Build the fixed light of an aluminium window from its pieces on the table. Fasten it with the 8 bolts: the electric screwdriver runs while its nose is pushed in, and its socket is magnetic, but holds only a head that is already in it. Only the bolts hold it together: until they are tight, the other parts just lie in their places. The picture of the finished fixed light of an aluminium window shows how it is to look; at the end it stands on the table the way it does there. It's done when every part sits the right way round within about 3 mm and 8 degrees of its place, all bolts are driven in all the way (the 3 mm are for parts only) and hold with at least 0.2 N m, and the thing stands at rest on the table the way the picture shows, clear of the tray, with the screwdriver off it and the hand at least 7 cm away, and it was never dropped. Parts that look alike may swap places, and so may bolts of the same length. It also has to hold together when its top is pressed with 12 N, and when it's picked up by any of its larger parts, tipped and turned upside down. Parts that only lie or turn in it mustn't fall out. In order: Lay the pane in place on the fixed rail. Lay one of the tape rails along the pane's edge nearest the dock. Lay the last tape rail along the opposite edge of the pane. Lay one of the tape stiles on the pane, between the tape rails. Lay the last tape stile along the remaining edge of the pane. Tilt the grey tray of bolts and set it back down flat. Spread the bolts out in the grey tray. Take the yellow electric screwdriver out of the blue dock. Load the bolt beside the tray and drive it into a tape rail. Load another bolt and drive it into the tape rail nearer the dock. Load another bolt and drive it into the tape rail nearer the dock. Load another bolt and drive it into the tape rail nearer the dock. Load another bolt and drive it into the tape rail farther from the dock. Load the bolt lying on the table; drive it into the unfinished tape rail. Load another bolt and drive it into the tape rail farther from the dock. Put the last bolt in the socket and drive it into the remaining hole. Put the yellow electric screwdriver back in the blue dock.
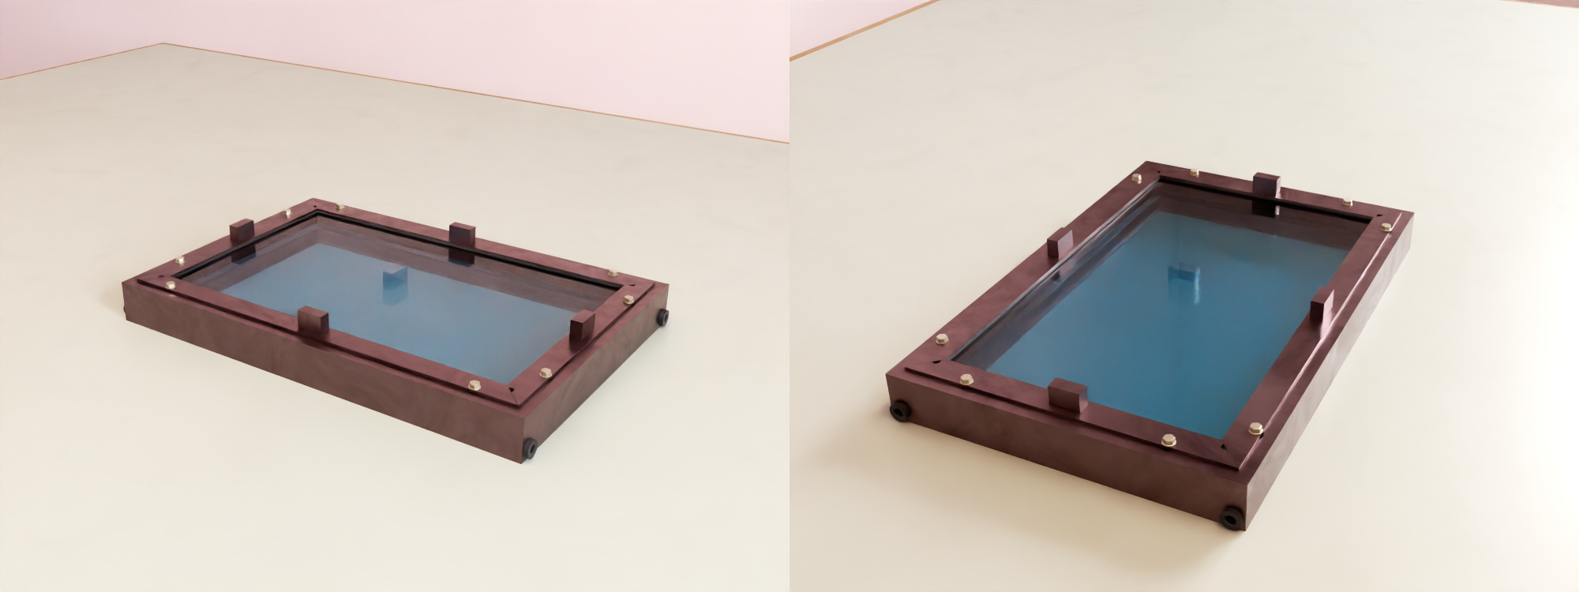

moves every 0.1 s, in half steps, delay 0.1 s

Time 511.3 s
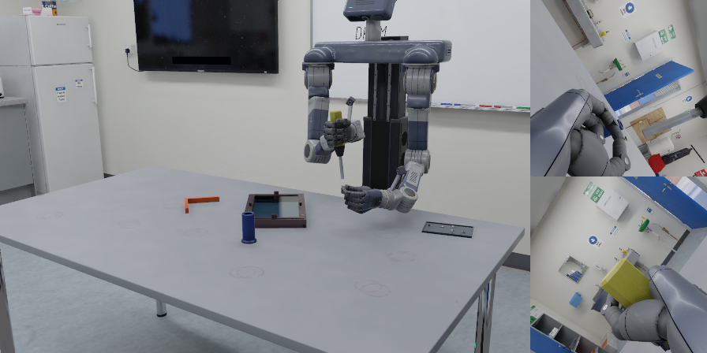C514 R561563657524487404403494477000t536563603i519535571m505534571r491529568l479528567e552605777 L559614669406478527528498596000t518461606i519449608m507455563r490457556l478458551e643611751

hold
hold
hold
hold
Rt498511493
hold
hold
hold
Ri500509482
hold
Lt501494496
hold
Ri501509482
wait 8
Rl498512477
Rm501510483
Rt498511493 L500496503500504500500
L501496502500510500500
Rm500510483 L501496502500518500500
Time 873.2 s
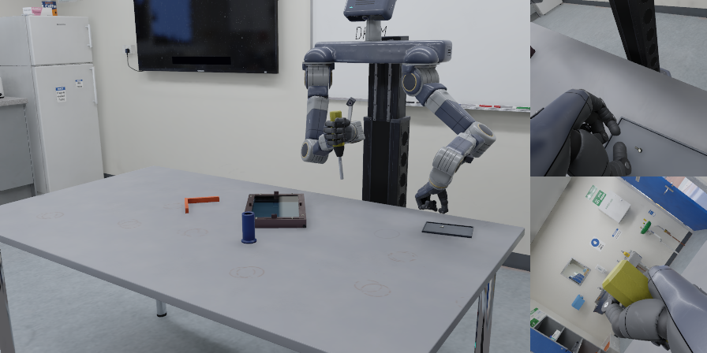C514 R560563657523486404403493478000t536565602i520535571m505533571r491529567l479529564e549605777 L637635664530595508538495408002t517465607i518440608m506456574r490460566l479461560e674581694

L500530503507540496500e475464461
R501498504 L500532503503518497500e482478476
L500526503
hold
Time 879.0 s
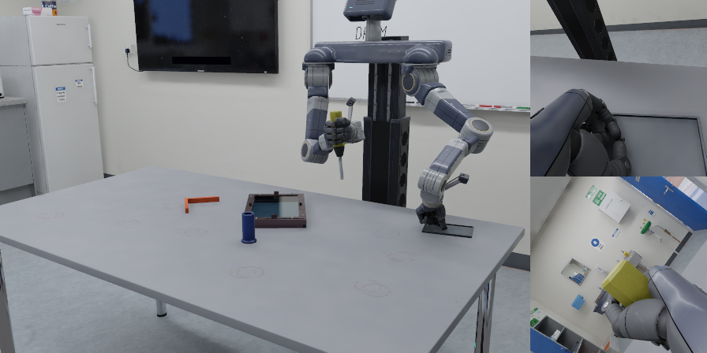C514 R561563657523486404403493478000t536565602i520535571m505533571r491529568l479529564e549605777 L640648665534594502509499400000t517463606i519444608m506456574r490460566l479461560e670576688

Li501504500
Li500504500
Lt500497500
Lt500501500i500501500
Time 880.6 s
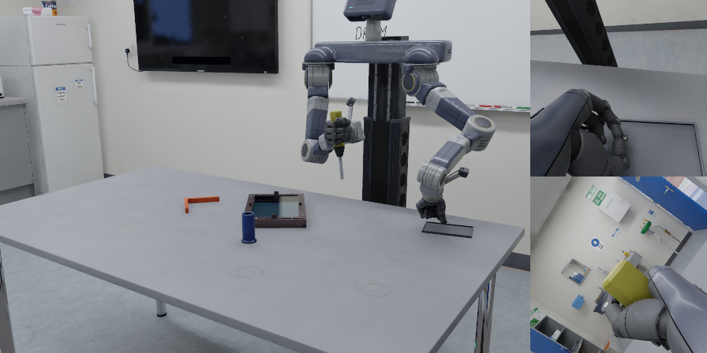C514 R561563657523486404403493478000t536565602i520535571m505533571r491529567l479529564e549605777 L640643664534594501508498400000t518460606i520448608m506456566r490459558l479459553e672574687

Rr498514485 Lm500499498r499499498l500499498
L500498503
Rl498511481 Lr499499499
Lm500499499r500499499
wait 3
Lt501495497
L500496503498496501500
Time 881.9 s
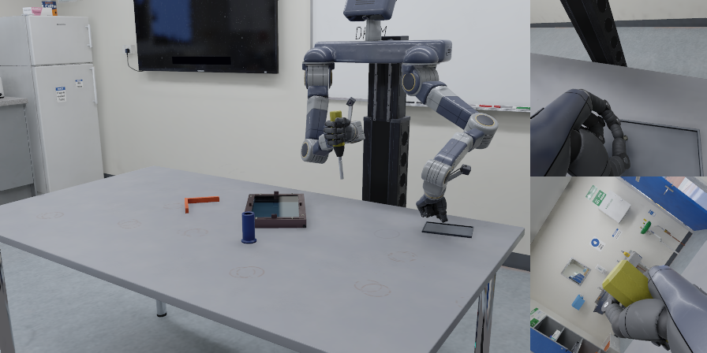C514 R561563657523486404403493478000t536565602i520535571m505533571r491529567l479529564e549605777 L640641664533594503520497402000t518460606i520448608m506455563r490457556l478458551e674572688

L496478501490440506500
L496478501490436506500e540512542
L496476501487436506500
L497476503487436506500
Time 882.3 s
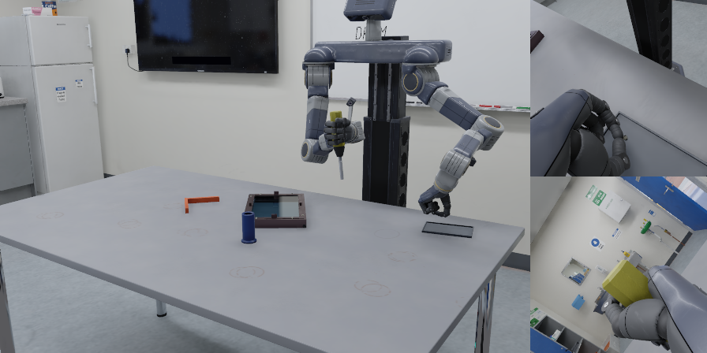C514 R561563657523486404403493478000t536565602i520535571m505533571r491529567l479529564e549605777 L638637664526596509560491420000t518460606i520448608m506455563r490457556l478458551e682575696

L495478504488436507500
L494478502490436506500e527522563
L494478502490436506500
Rr498514485 L494476502488436507500
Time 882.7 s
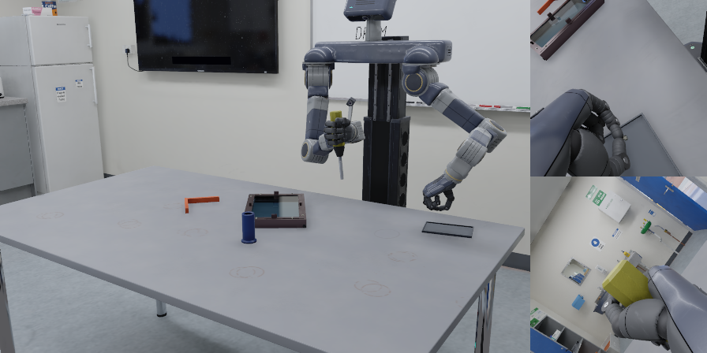C514 R561563657523485404403493478000t536565602i520535571m505533571r491529567l479529564e549605777 L637632664516598511593489465000t518460606i520448608m506455563r490457556l478458551e691582714

L495476504487436506500
L495478504490440506500e503528568
L493482504494452505500
Rt498506496 L490484503497462505500e462546542
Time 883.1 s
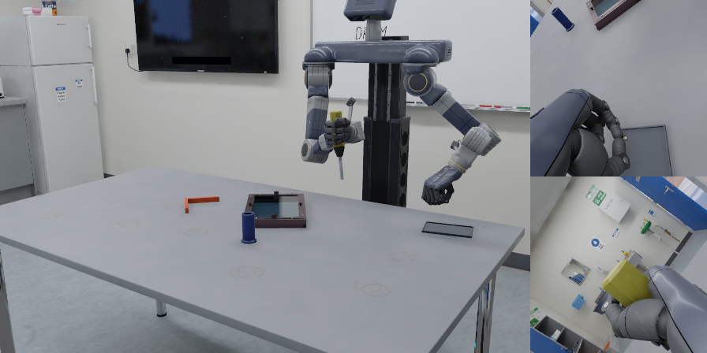C514 R561563657523486404403493478000t536565602i520535571m505533571r491529567l479529564e549605777 L635628664506600508599493511000t518460606i520448608m506455563r490457556l478458551e692588728

L488486502497466505500e417578541
L476484502506460510500e398578528
L456480503520452517500e404558510
L437482503533458524500e429534487
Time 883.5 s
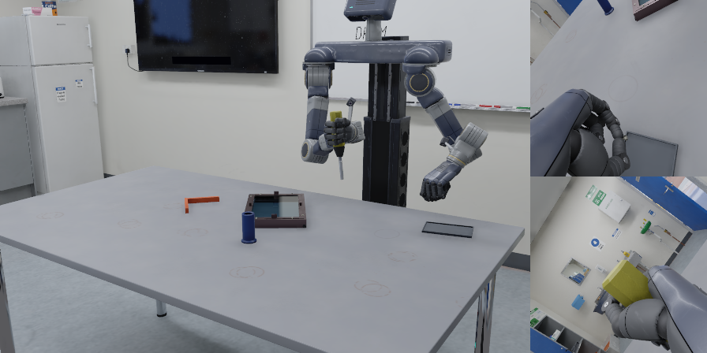C514 R561563657523486404403493478000t536566601i520535571m505533571r491529567l479529564e549605777 L632625664499600509593498536000t518460606i520448608m506455563r490457556l478458551e677600734

L423486502544470531500
L416488503551482536500
L415490501552492537500
L412494501551496538500
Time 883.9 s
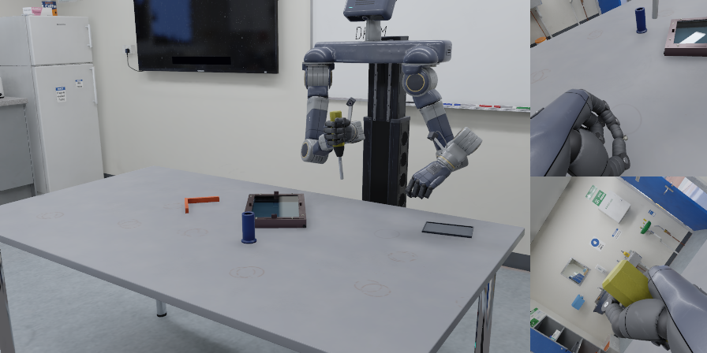C514 R561563657523486404403493478000t536566601i520535571m505533571r491529567l479529564e549605776 L615621665473589537582501557000t518460606i520448608m506455563r490457556l478458551e668604729

L411496499552496540500
L409496501552496540500
Rt497506497 L409496504552496540500
L410496505552496540500
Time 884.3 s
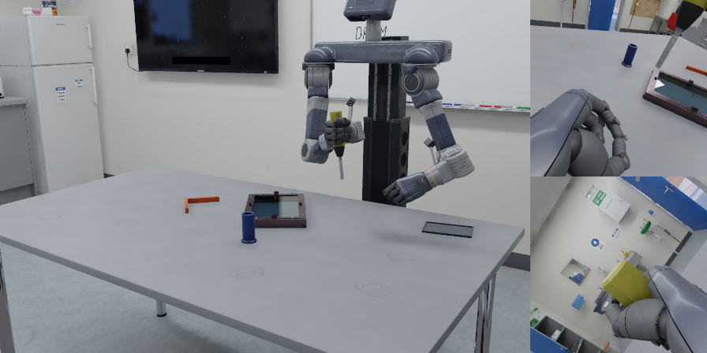C514 R561563657523486404403493478000t536566601i520535571m505533571r491529567l479529564e549605777 L595619666450557566580501560000t518460606i520448608m506455563r490457556l478458551e663603720

L410496505552496540500
L410498508551494538500e459500477
L411502509549494537500
L424496512541496530500
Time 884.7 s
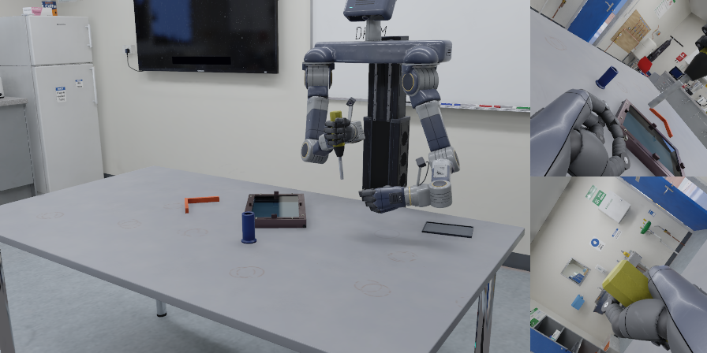C514 R561563657523486404403493478000t536565602i520535571m505533571r491529567l479529564e549605777 L574617667438510578579500562000t518460606i520448608m506455563r490457556l478458551e655603714

L443488516529496522500
L465480517516496513500
L480476517
L490482513
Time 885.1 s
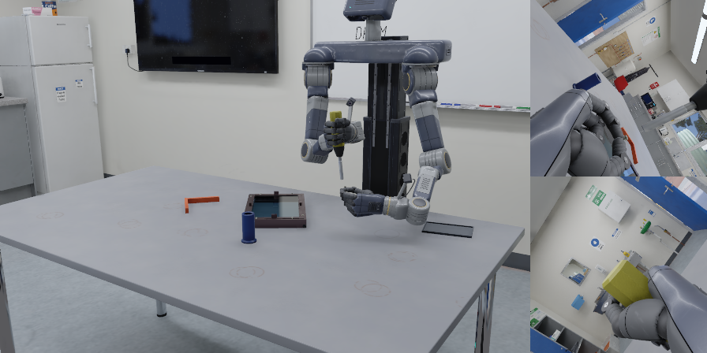C514 R561563657523486404403493478000t536565602i520535571m505533571r491529567l479529564e549605777 L561613670438481576577498563000t518460606i520448608m506455563r490457556l478458551e647605715

L498492507
hold
L500498503
hold
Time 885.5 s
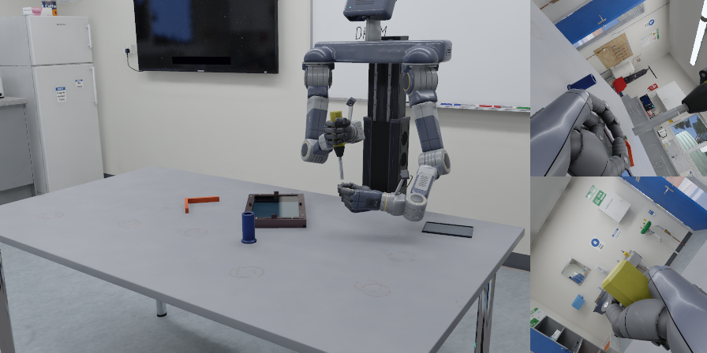C514 R561563657523486404403493478000t536565602i520535571m505533571r491529567l479529564e549605777 L560612670437481575577498564000t518460606i520448608m506455563r490457556l478458551e648605715

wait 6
Rr498514486
Rt498506496
hold
L500496503501500502500t501493496i500506496m500500501
L502494499501500504500t502488493i501511493m500501501r500500501l500500501
Rr499514485 L503492497501500504500t503484489i503515489
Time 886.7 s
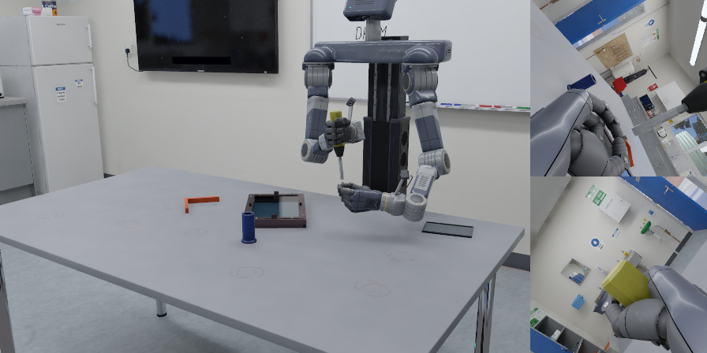C514 R561563657523486404403493478000t536565601i520535571m505533571r491529568l479529565e549605777 L560611670437480575577499564000t518460606i519448608m506455563r490457556l478458551e648605715

L502488499500500503500
L500488500t503483489r500499499l500500499
L500490503m500499499
L498492504
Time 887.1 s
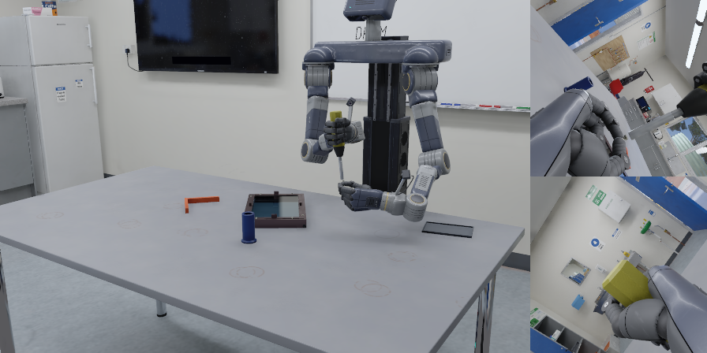C514 R561563657523486404403493478000t536566601i520535571m505533571r491529568l479529565e549605777 L560610669438478575577500564000t518460606i519448608m506456564r490457557l478458552e647605715

L497494505
L497496505
Rr498514485 L497494505
Rl498511480 L495494504
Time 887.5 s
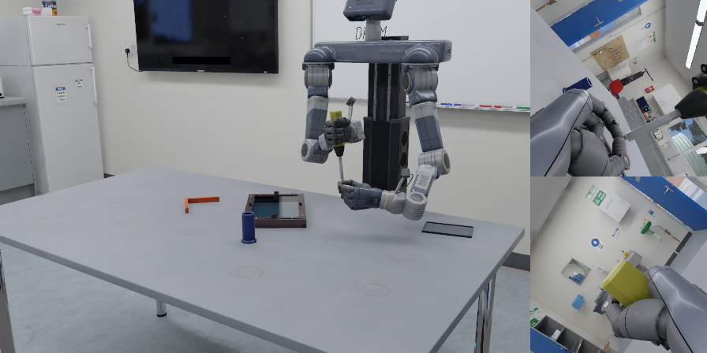C514 R561563657523486404403493478000t536566601i520535571m505533571r491529568l479529565e549605777 L560609670438479575577500564000t518460606i519448608m506455563r490457556l478458551e647605715

L497496505
R500500503500500500500 L497496505
L497496505499500498500
L498496504497500497500
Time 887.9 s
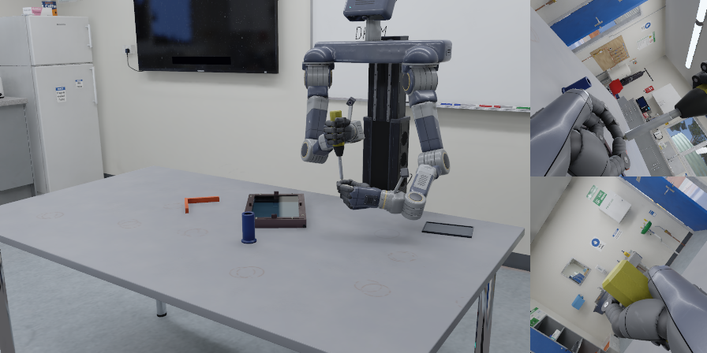C514 R561562657523486404403492478000t536566601i520535571m505533571r491529568l479529564e549605777 L559609670438478575577500564000t518460606i519448608m506455563r490457556l478458551e647605715

L500496503495500494500
L501496502494500490500
L501494502491500486500
L504492502490500485500
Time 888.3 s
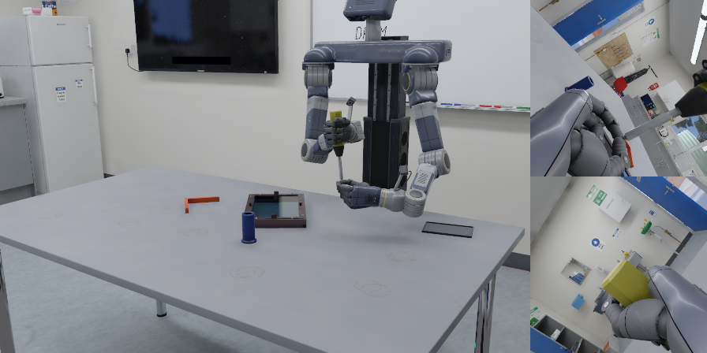C514 R560563657523486404403492477000t536566601i520535571m505533571r491529568l479529564e549605777 L559609670437485576577498564000t518460606i519448608m506455563r490457556l478458551e648605715

L504494502493500488500
Rl499512480 L503494500495500491500
Ri502510484
L498494501498500501500
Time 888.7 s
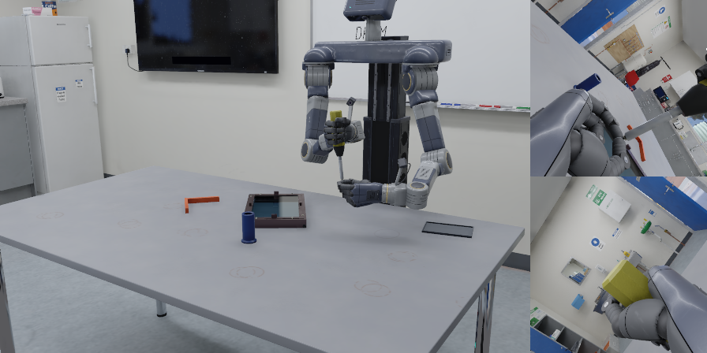C514 R561562657523486404403493477000t536566601i520535571m505533571r491529568l479529564e549605776 L560609670436493576577495564000t518460606i519448608m506455563r490457556l478458551e650605716

L498494504500500503500
L500490506
L498488507t503483488
L498488507e507498496
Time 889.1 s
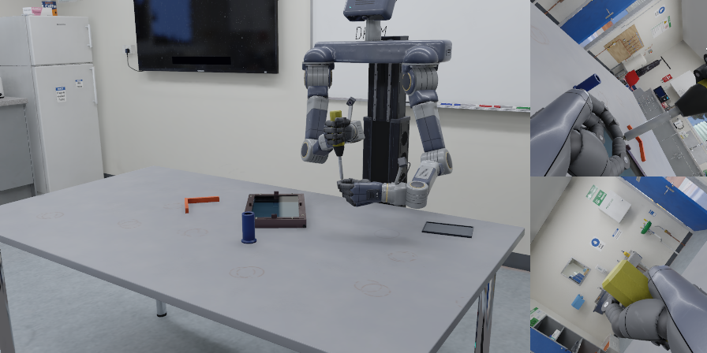C514 R561562657523486404403493478000t537566601i520535571m506533571r491529568l479529564e549605776 L560608670436493576577495564000t518460607i519448608m506455563r490457556l478458551e650605716

L498488507501500502500
L498490504503500503500
L498492504
hold
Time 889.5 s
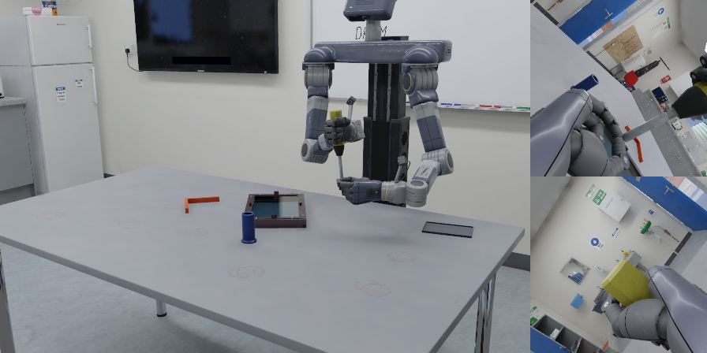C514 R561562657523487404403492477000t537566601i520535571m506533571r491529568l479529564e549605776 L559607671436491576577495564000t517460606i519448608m506455563r490457556l478458551e650605716

hold
hold
Rt497507497 L501500502
L500504500
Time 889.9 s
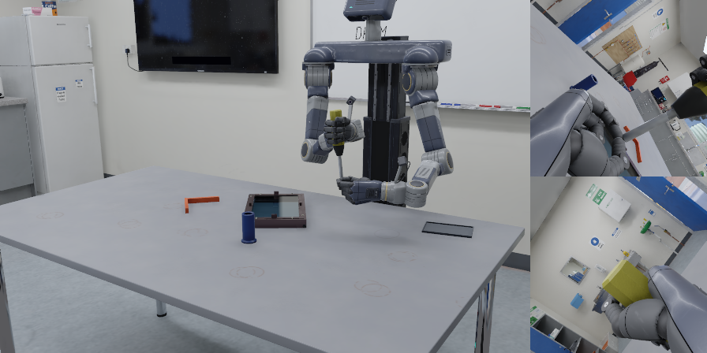C514 R561562657523487404403493477000t537566601i520535571m506533571r491529568l479529564e549605776 L559607671436491576577495564000t517460606i519448608m506455563r490457556l478458551e650605716

L502506499498500501500
Rt497507496 L502506499500500503500
hold
hold
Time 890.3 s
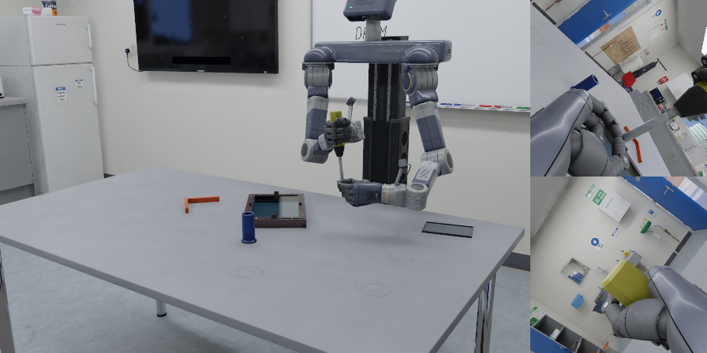C514 R561563657523486404403493478000t536565603i520535571m506533571r491529568l479529564e549605776 L560608670436490577577497564000t517460606i519448608m506455563r490457556l478458551e650605715

hold
Rl498511481
Rr498514484
Rt497507495
Lt503486491i503513491
Lt502490494i502510494
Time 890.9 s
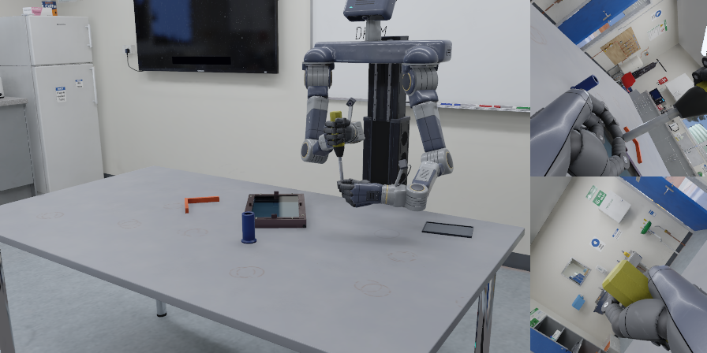C514 R561563657523485404403493478000t536565602i520535571m506533571r491529567l479529564e549605777 L560608670436490576577496564000t518460606i519448608m506455563r490457556l478458551e650605715

Rl499512481 L501498504t502492495i502508495
L501500504t502494496i501506496
L500502503t502495497i501505497
L501508502t501496497i501504498
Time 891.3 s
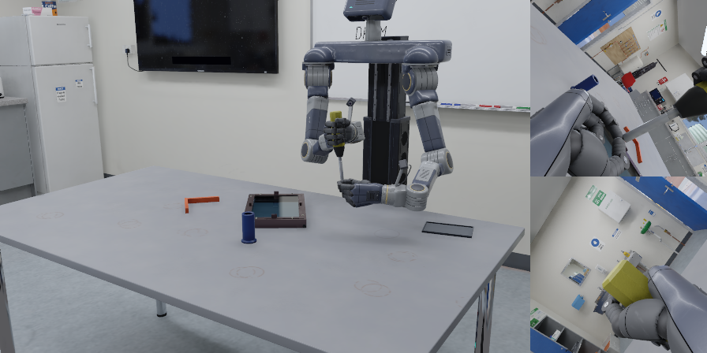C514 R561563657523485404403493478000t536566601i520535571m506533571r491529567l479529564e549605777 L560608670436490576577496564000t518460607i519448608m506455563r490457556l478458551e650605715

L501512502500498500500i501503498m500501501r500500501
L501514502500492500500t500496498m500501502r500501501l501500501
L503512503498484501500t500497498m500501503r500501502l501501502
Rt498506497 L504510505498474504500t499498499r500501502l501501502
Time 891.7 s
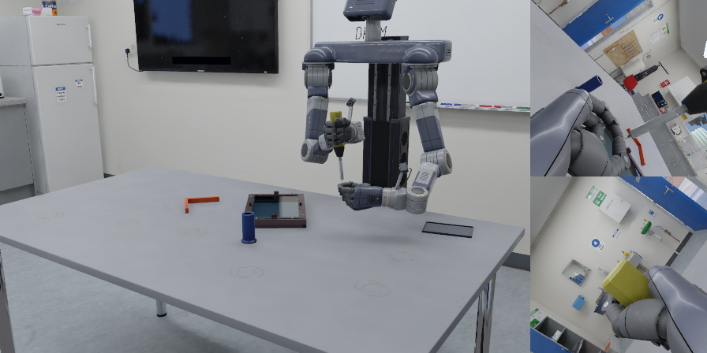C514 R561563657523485404403493478000t536566601i520535571m505533571r491529567l479529564e549605776 L560611669433490574574496567000t518459606i520448608m506456564r490457557l478458551e649605716

L504508505498466507500m500500502r500501502l501501502
L502504506498464507500i500502499m500500502r500501502
L502500506497466505500t500499499m500500502l500500502
L501498504498472507500r500500501
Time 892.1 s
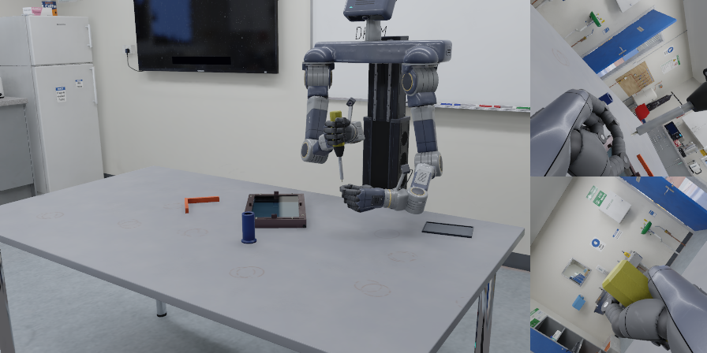C514 R561563657523485404403493478000t537565602i520535571m505533571r491529567l479529564e549605777 L560613669418487555556501583000t518459606i519449608m506456567r490459559l479460554e647610731

Rr499514485 L500500503500480506500m500500501r500500501l500500501
L500500503500490503500m500500501
Rt497506496
Rr498514485 Lm500500501r500500501
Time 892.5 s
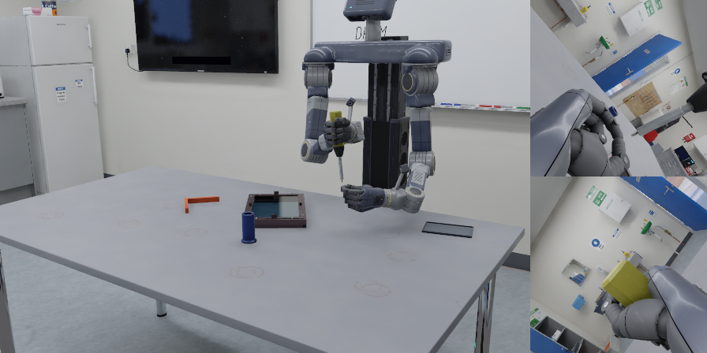C514 R560563657523485404403493478000t537565602i520535571m505533571r492529567l479529564e549605777 L560613669412485545545503589000t518460606i519449608m506456568r490459560l479460555e644611741

L500498503500500500500l500500501
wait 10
Ri501510484l498511481
hold
hold
Rt498505497
Ri502510484
hold
hold
hold
Rl499512481
hold
hold
hold
hold
hold
hold
hold
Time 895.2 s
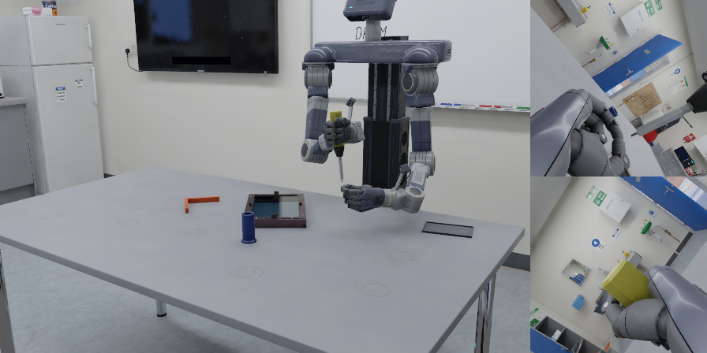C514 R561563657523485404403493478000t536565602i520535571m505533571r491529567l479529564e549605777 L560613669412485545545503589000t518460606i519449608m506456568r490459561l478460556e644611741

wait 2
R496492511
R494486524501502502500
R486496546498508501500 L508508504499502498500
R480510569497510503500 L515518506495504497500
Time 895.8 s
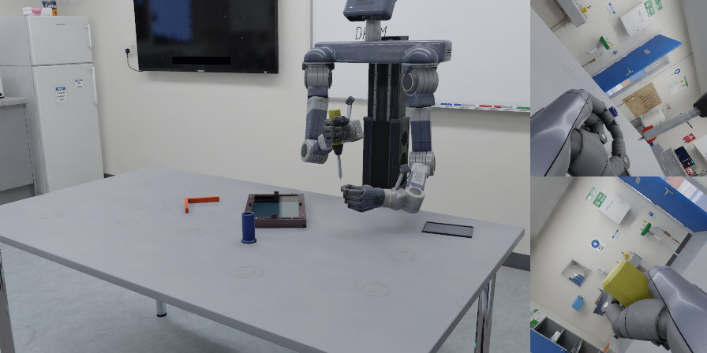C514 R559562662521485403402492480000t536565602i520535571m505533571r491529567l479529564e549606780 L560614669412486545546503589000t518460606i519449608m506456568r490459561l478460556e644611741

R474520584497512503500 L503518526483512489500
R471520590495512504500 L482510557471522478500
R470524591495512504500 L472508579463530471500
R468526592496514501500 L468510587460534468500
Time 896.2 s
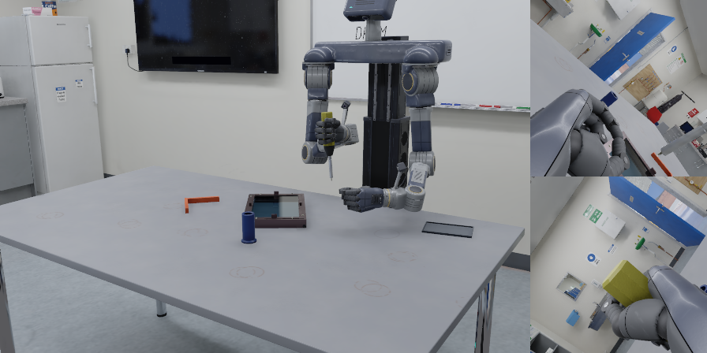C514 R553566678514483403401489488000t536565602i520535571m505533571r491529567l479529564e551610794 L559617677417503556556510582000t518460606i519449608m506456568r490459561l478460556e644611741

R468526595496514501500 L464508588460534468500
R468524595495514504500 L464506588460534468500
R468526595495514504500t497505497 L464508588459534467500
R471528595494512502500 L464510588459534467500
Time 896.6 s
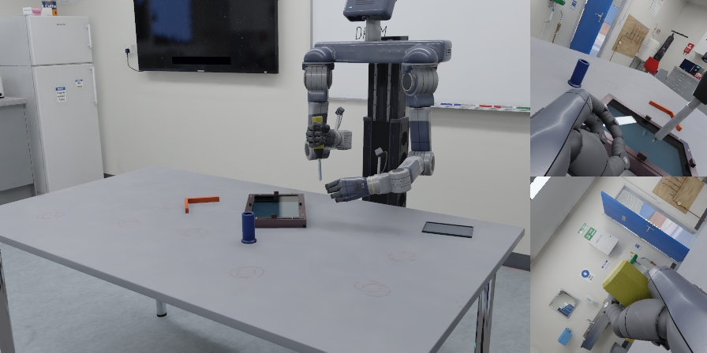C514 R546572698504479402401487499000t536565602i520535571m505533571r491529567l479529564e555610816 L552621696439540568578516560000t518460606i519449608m506456568r490459561l478460556e644611743

R471530593494512502500 L465508582463532471500
R472530591496512501500 L468508574467528476500e510498463
R473528589496514501500 L477506556473522481500
R474528587495514504500 L486504536481514487500
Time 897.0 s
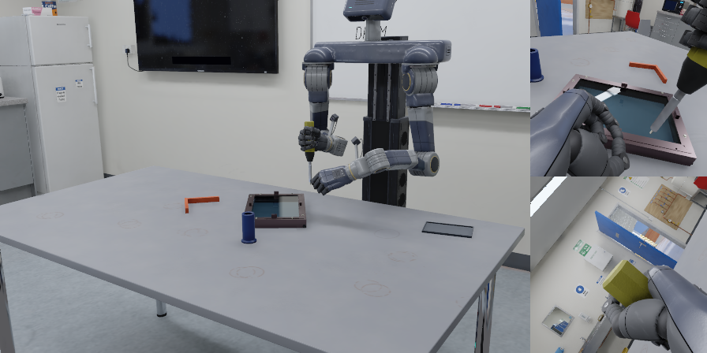C514 R539579718495476403401487508000t536565602i520535571m505533571r491529567l479529564e560604837 L546624713466569564592511537000t518460606i519449608m506456568r490459561l478460556e645611738

R478526579495512504500 L493500519492508494500
R480526572496510501500e490466547 L499500508497502497500
R487528553494506502500
R493528532494504502500 L501498502
